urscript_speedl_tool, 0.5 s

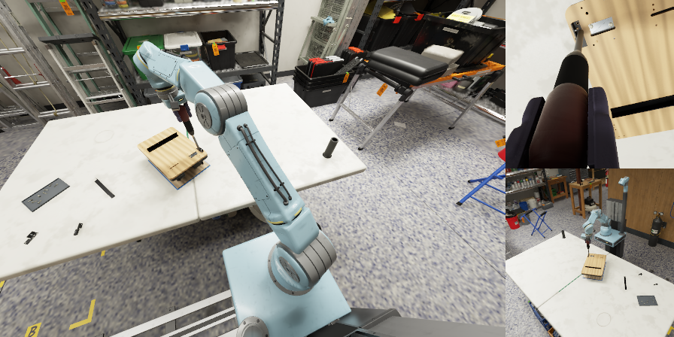R -281 391 561, 12 99 -8, -74 4 -67, 33. Base. Camera 672, 0 78 62, 100 0 0

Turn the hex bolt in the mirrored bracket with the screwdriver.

speedl(in_tool([0.012, 0.008, 0.001, 0.06, -0.02, -0.43]), a=5)
rq_move(166)
set_base([0.000, 0.000, 0.000])
